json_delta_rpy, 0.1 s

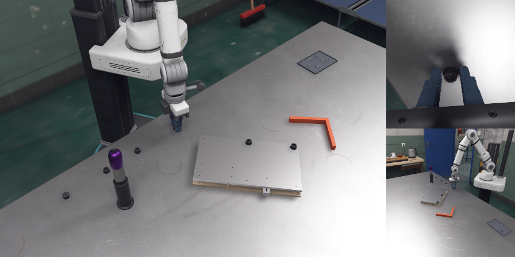R 296 -319 774, 0 0 -100, 71 -70 0, 24. Base. Camera 628 -1152 1651, -22 67 -71, 95 31 0

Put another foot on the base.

{"arm": {"position": {"x": 0.1, "y": 0.0, "z": -0.5}, "grip": 0.18}}
